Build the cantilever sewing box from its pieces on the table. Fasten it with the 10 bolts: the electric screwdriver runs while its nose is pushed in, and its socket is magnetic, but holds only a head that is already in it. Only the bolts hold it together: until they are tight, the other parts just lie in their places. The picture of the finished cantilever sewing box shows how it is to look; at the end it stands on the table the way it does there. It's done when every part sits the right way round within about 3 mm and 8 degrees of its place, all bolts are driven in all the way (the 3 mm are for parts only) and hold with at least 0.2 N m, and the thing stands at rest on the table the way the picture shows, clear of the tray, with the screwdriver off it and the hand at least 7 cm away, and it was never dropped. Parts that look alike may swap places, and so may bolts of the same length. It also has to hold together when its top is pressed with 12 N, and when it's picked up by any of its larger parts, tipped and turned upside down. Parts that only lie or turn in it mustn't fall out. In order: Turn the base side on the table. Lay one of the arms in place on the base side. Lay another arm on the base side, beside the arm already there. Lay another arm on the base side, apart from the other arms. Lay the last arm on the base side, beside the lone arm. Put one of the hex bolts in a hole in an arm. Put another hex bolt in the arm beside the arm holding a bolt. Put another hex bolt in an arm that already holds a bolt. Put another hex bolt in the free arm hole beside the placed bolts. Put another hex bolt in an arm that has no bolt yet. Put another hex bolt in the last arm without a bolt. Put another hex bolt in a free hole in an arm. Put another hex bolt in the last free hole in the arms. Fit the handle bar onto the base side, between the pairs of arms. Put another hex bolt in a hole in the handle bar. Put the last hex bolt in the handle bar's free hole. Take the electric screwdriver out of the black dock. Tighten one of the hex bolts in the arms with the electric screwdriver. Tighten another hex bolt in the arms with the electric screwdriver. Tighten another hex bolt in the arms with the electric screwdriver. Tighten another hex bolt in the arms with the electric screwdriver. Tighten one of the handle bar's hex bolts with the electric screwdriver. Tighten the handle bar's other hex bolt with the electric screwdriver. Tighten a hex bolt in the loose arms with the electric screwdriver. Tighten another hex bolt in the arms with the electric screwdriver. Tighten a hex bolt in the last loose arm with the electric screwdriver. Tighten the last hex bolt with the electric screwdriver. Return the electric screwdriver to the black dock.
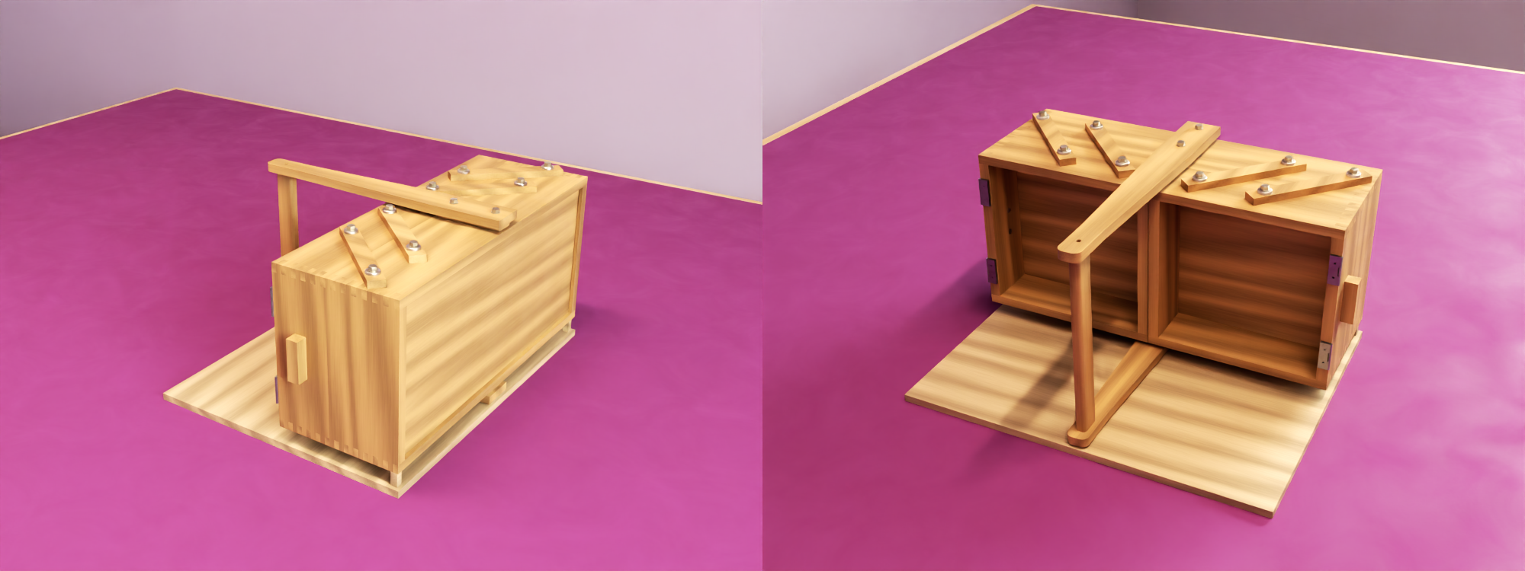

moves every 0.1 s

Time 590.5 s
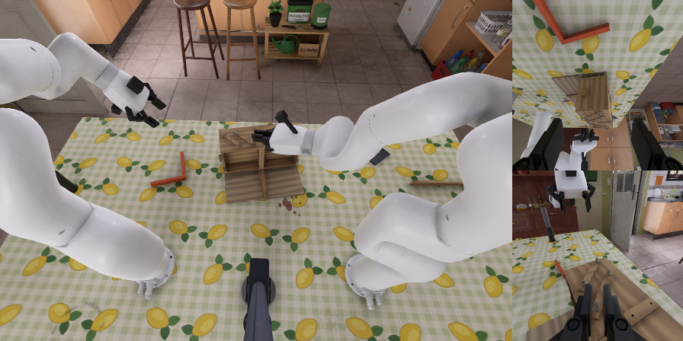C557 R500648384408519534535503593012e579558297 L419636395557582498504500600075e413557298

R534479504484503494503
R543486508479505493503
R546491510477507492497
R549498511476508492500
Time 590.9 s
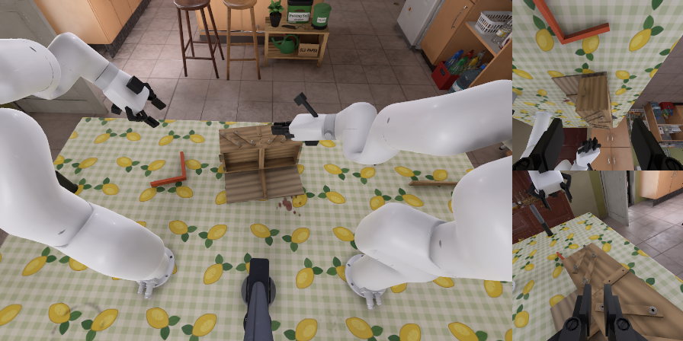C557 R519641387414540533545527585011e572557281 L419636395557582498504500600075e413557298

R551499512477509491500
R555502512477510491500
R556502512477511491500
R555505512477513491500
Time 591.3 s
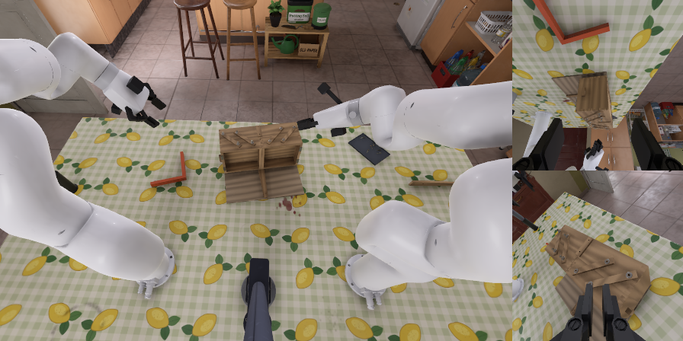C557 R541642391425560528561546564011e572557280 L419636395557582498504500600075e413557298

R554506513478514490500
R551510511479514490500
R552513512480515489500
R550518510481516489500
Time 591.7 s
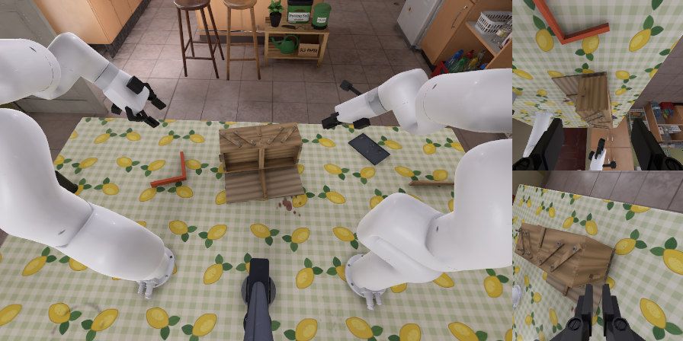C557 R563647396441577522579551534011e576557287 L419636395557582498504500600075e413557298

R548522510482517488500
R547525509483517488500
R545526510484518488500
R546525509486519488500
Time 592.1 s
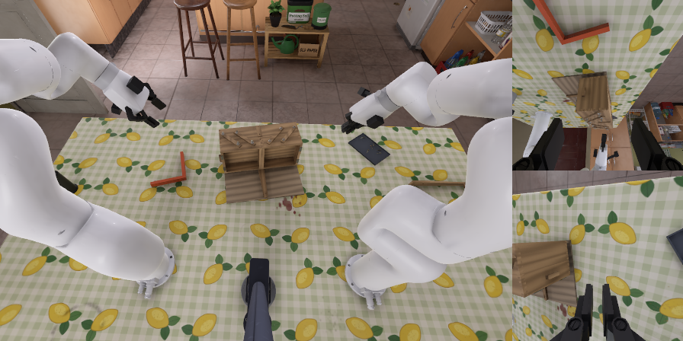C557 R583657400459590515591541501011e585557296 L419636395557582498504500600075e413557298

R546524508487520487500
R548525508488520486500
R546527508489520486500e526509521
R543529507490520486500
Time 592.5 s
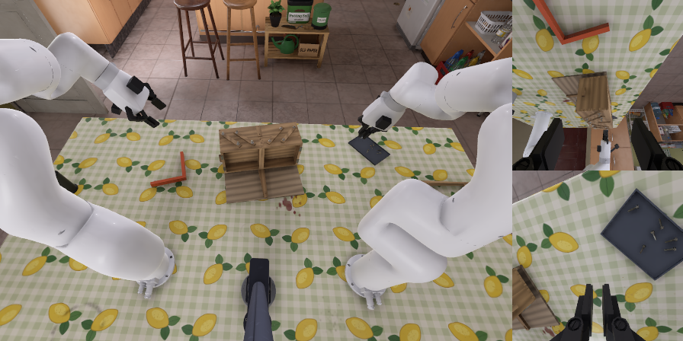C557 R603668403480598508592521468011e595560304 L419636395557582498504500600075e413557298

R538530506491520486500
R531531506493518487500
R524531505495514490500
R515525504497509493500
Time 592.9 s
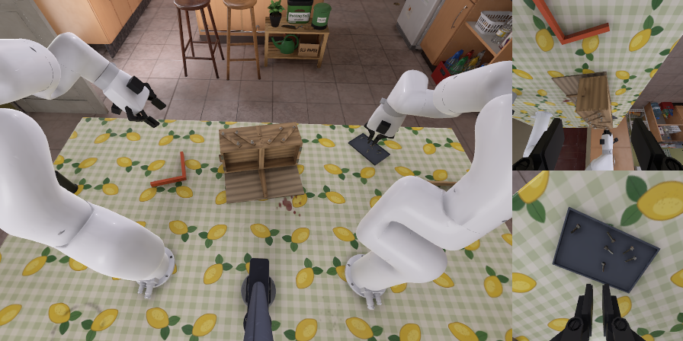C557 R616680405497600501584503446011e602565314 L419636395557582498504500600075e413557298

R507516503499505496500
R501506502
R500503500500500499500
hold
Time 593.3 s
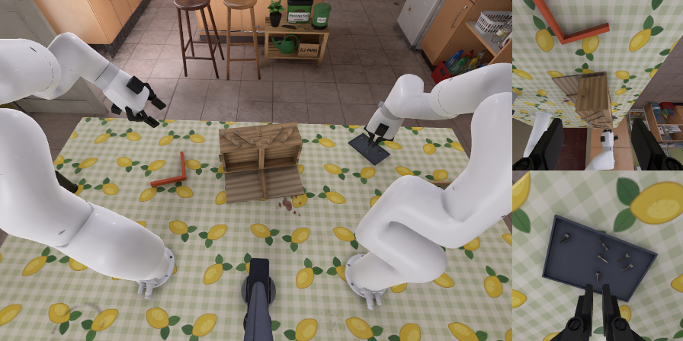C557 R617683406500600500582500443011e603567316 L419636395557582498504500600075e413557298

hold
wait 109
R500501500
R500502500
R500506501
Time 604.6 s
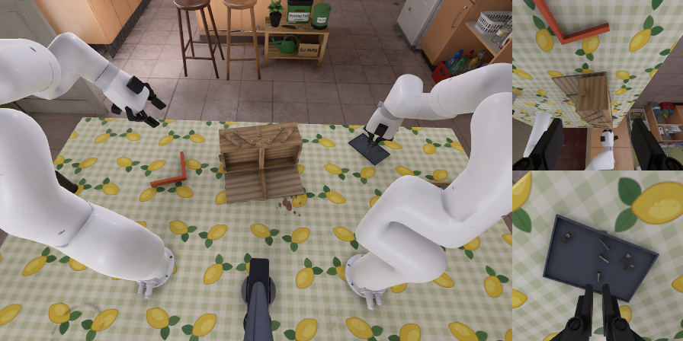C557 R617683406500600500583500444011e603567317 L419636395557582498504500600075e413557298

R501510501
R501514501
R501515501
R500513501
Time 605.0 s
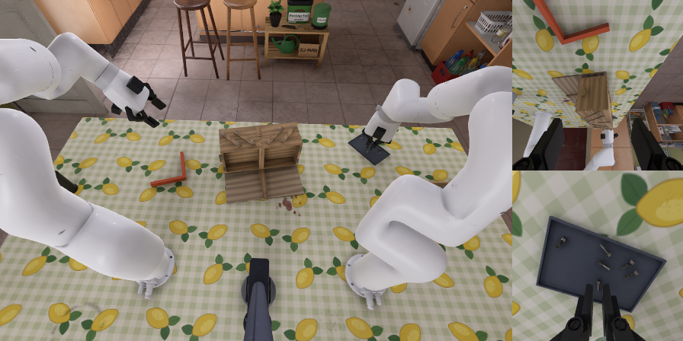C557 R617688406500600500583500444011e605569319 L419636395557582498504500600075e413557298

R500511500
R500508500
R499507500
R500506500
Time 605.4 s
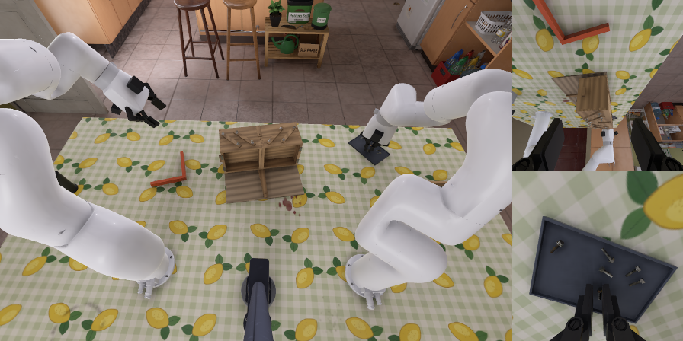C557 R617692406500600500583500444011e606571321 L419636395557582498504500600075e413557298

R500504500
R500502501
R501502501
R501502500
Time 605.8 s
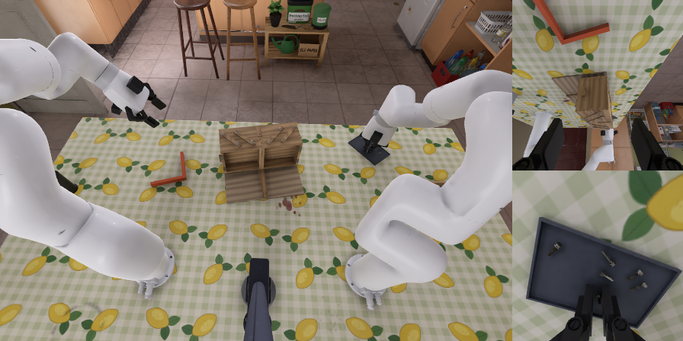C557 R617693407500600500583500444011e606571322 L419636395557582498504500600075e413557298

hold
R501501499500500500495
R501501499500500500495
R501501499500500500495
R501501500
R500501500500500500493
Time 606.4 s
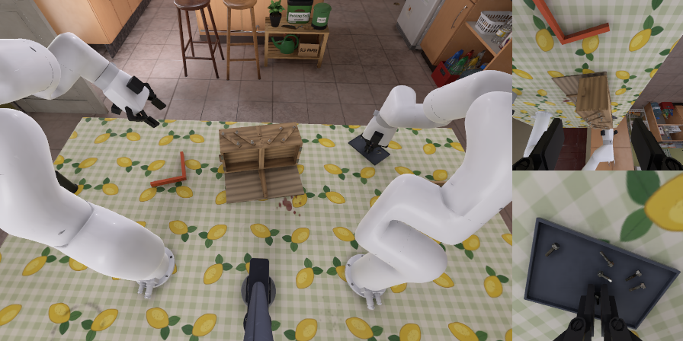C557 R618694406500600500583500444007e606571322 L419636395557582498504500600075e413557298

hold
hold
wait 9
R500500500
R499499500
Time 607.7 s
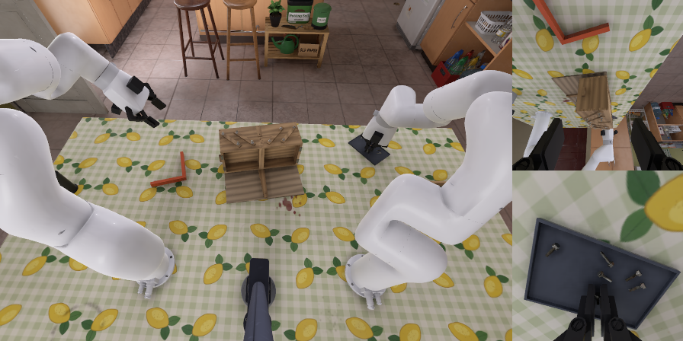C557 R618694406500600500583500444006e606571322 L419636395557582498504500600075e413557298

R498497500
R496494501
R494495501
R492499501
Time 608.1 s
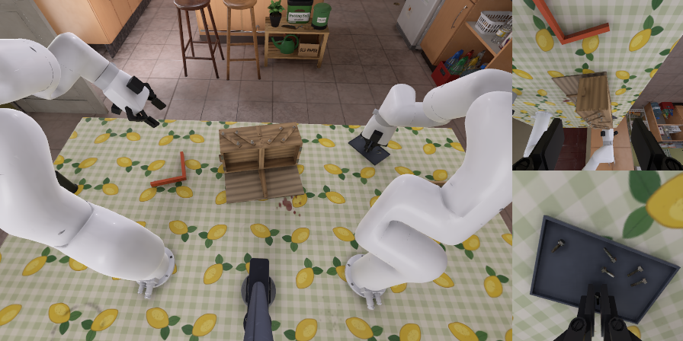C557 R616692407500600500583500444006e605570321 L419636395557582498504500600075e413557298

R494503500
R497503500
hold
R499502500
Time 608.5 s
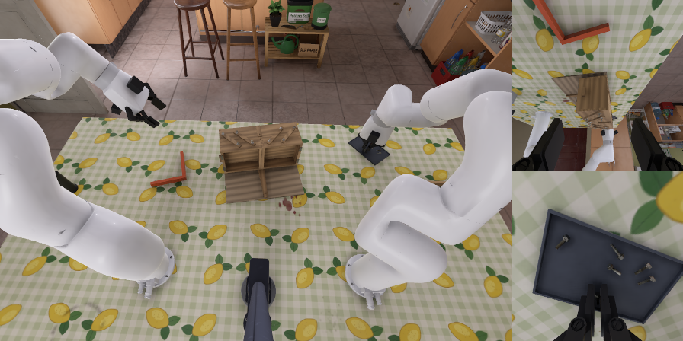C557 R614693406500600500583500444006e605571322 L419636395557582498504500600075e413557298

R500501500
hold
R501500500500500500515
R501500500500500500505
